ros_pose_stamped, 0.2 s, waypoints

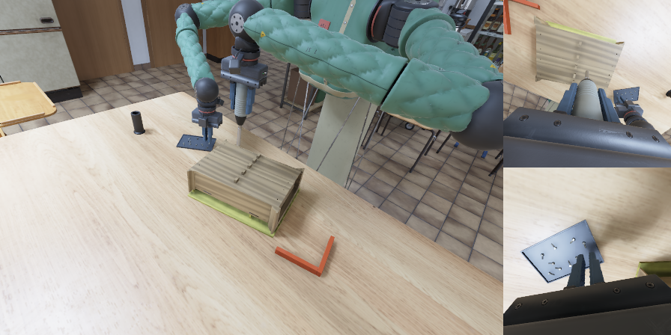R 643 -87 40, 0 0 -100, -63 77 0, 9. L 667 183 309, 0 -1 -100, 48 -88 1, 37. Base. Camera 1028 725 621, -48 -61 -63, -83 55 9
right_pose: {position: {x: 0.6427, y: -0.0875, z: 0.0397}, orientation: {x: 0.337, y: -0.942, z: 0.000, w: 0.002}}
right_gripper: {position: 0.0093}
left_pose: {position: {x: 0.6675, y: 0.1827, z: 0.3087}, orientation: {x: 0.969, y: 0.245, z: 0.001, w: 0.004}}
left_gripper: {position: 0.0369}
base: {forward: 0.0000, left: 0.0000, turn_left: 0.000}

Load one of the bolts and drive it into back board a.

right_pose: {position: {x: 0.6425, y: -0.0875, z: 0.0354}, orientation: {x: 0.343, y: -0.939, z: 0.000, w: 0.003}}
right_gripper: {position: 0.0096}
left_pose: {position: {x: 0.6675, y: 0.1825, z: 0.3098}, orientation: {x: 0.969, y: 0.246, z: 0.000, w: 0.004}}
left_gripper: {position: 0.0269}
